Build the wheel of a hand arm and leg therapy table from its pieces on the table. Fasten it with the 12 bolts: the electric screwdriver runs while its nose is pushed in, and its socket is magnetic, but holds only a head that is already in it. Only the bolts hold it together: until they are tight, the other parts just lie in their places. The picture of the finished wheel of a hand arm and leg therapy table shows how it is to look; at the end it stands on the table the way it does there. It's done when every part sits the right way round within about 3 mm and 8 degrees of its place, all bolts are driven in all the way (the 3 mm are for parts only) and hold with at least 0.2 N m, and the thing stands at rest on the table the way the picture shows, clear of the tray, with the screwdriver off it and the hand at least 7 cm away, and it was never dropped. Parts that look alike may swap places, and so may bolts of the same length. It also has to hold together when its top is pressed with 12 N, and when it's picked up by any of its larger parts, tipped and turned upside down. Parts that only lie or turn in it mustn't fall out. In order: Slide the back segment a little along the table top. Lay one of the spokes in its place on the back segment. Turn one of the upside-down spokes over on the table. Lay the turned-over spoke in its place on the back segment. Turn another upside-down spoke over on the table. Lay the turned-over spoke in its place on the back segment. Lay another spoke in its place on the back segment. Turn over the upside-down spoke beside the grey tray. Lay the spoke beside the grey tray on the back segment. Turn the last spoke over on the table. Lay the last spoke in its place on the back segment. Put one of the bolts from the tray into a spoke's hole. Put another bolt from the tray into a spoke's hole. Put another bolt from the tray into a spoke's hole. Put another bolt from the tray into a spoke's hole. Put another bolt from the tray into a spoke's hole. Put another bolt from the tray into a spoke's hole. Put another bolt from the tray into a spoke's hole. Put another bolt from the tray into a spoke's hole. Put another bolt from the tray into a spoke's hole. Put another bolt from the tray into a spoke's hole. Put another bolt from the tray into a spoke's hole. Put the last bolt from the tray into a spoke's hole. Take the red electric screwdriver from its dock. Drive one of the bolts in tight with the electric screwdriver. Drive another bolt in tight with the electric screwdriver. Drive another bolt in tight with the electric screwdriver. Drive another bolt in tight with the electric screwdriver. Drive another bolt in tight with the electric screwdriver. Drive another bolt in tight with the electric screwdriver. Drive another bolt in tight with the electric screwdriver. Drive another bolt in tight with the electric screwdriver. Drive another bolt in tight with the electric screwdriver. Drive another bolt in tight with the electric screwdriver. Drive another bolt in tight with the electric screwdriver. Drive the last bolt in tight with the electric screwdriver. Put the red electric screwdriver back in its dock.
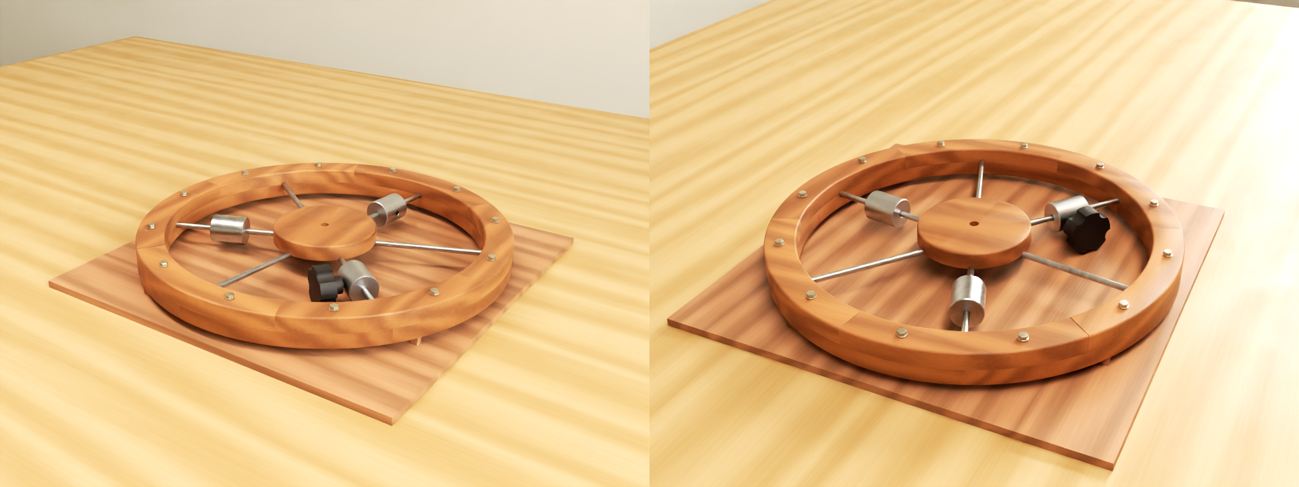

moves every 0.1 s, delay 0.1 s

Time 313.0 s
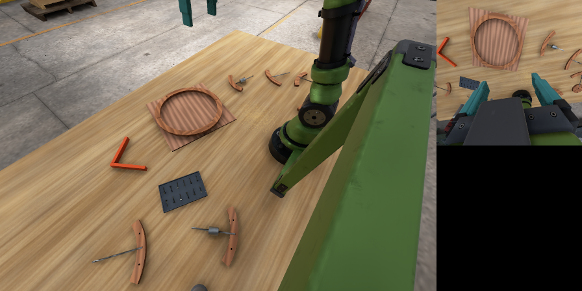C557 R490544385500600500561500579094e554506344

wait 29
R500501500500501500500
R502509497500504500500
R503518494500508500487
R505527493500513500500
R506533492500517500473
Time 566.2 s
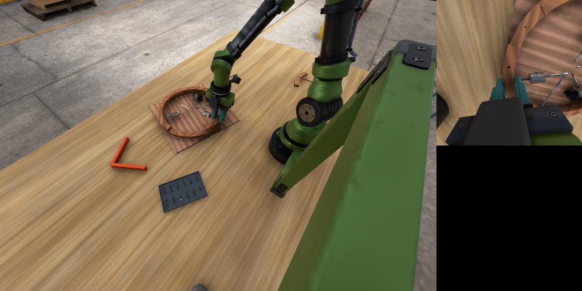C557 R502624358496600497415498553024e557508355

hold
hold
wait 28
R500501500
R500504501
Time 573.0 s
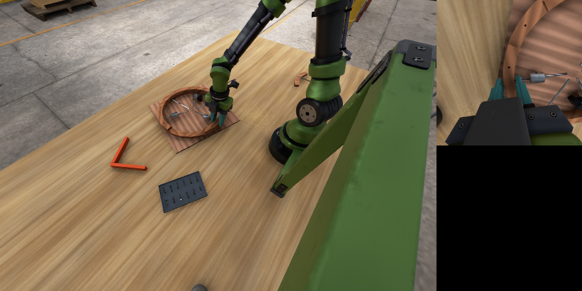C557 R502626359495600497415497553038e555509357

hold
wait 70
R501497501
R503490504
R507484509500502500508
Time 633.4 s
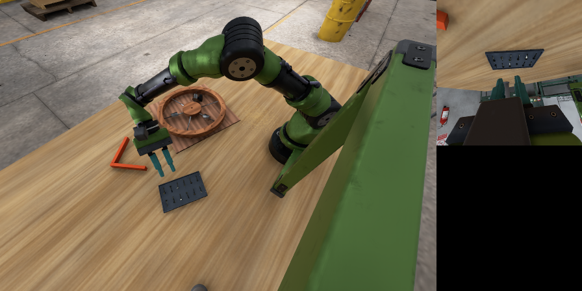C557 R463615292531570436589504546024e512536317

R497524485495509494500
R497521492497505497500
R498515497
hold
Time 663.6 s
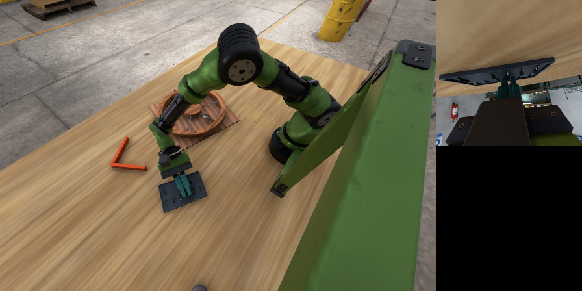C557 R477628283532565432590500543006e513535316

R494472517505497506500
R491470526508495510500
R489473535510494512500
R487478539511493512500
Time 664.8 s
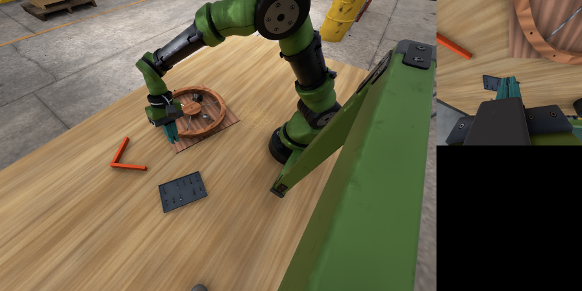C557 R462610329501597474569518570006e527518324

R486500541511493513500
R486500542511493513500
R486500542511493513500
R485500541511493513500
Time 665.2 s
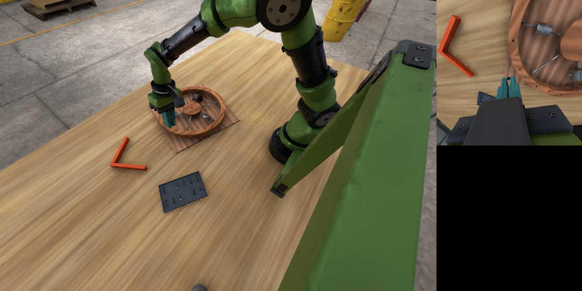C557 R456611348484598489557518580006e528517327

R485499541511494513500
R485499541511494513500
R485499542511493514500
R485500543511493514500
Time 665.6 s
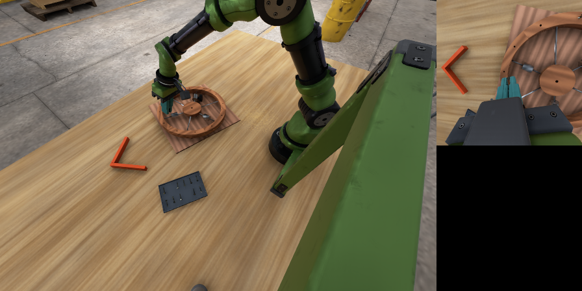C557 R450610363467595501547516587006e529517333

R484500545512494513500
R485504545511494512500e496507524
R486511541509495511500
R488516532507496508500
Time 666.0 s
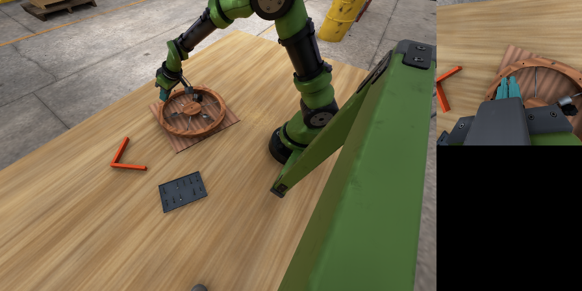C557 R443612383450586511536509593006e527520344

R493517519
R497514508
R499508502500500501500
hold
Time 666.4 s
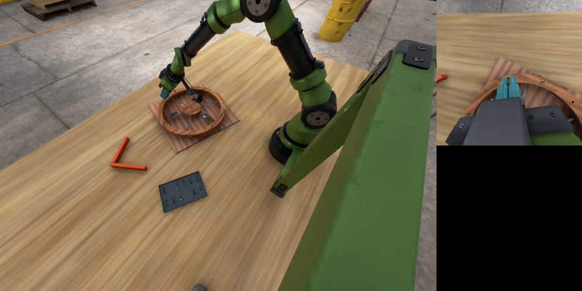C557 R441618390445582514533506594006e525523351

hold
hold
hold
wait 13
R500503500
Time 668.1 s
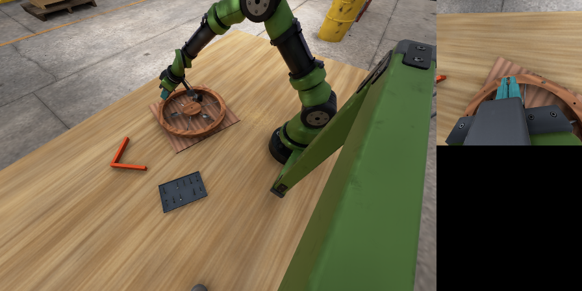C557 R441618390444582514533507594006e526523351

R500507500499500500500
R500510500
R500506500
hold
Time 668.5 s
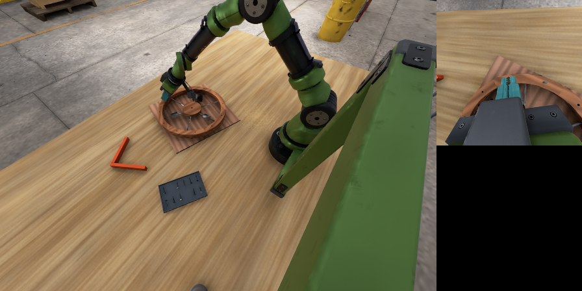C557 R441621390444582513533507594006e525525353

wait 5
R500501500
R500502500
R500503501
hold
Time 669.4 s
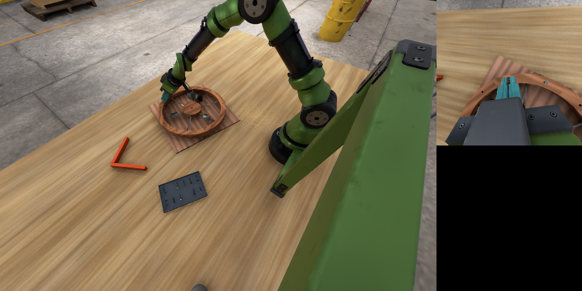C557 R441622390444582513533508594006e525525353

R500502500
R501502500500500500507
hold
R500500500
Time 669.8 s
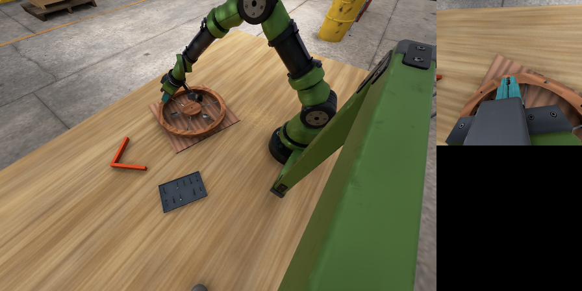C557 R441623390444582513533507594006e525525354

hold
hold
hold
hold
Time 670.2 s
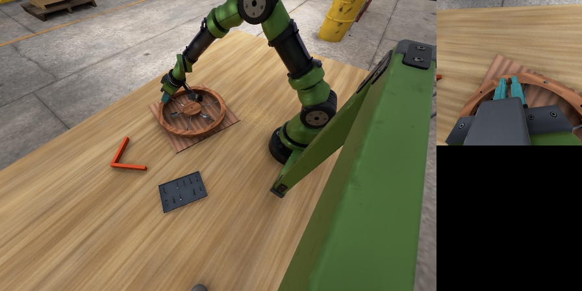C557 R441623390444582513533508594013e525525354

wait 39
R500499500
R501492498500499500500
R502484494501497499505
R506480485505493495500
R509482475508489491504
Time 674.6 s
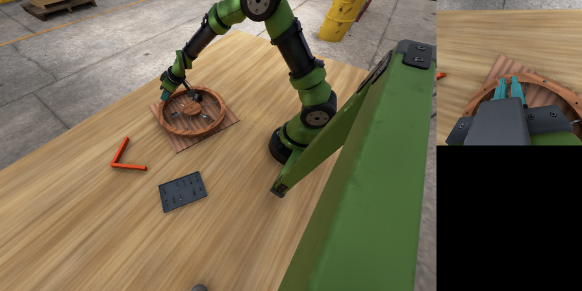C557 R443616385447584513526501597013e526522348

R510486471509487490500
R510490471510487490504
R510493471510487490500
R510495472509487490500
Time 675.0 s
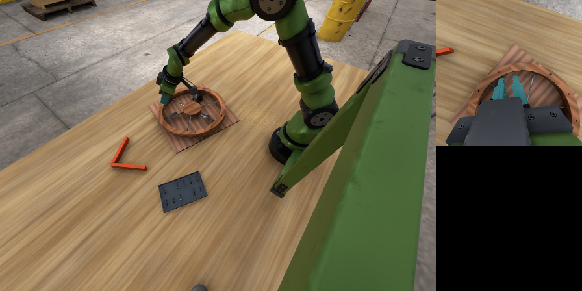C557 R447612374456589516508486599018e529517335

R510496473509487490500
R509497474509487490504
R510497474509486490500
R510497475509486490500
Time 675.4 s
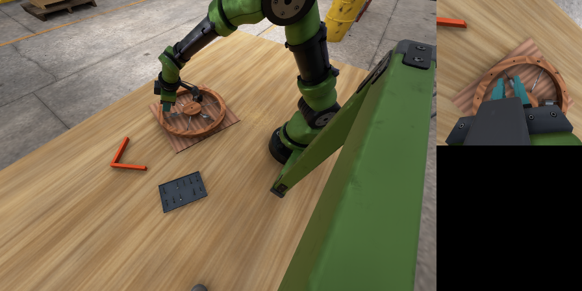C557 R451611362466592520485474595022e531516325

R509498475509487491500
R509500474510487491500e505499486
R509500475510487490500e505498492
R509500476509487490505e503499495
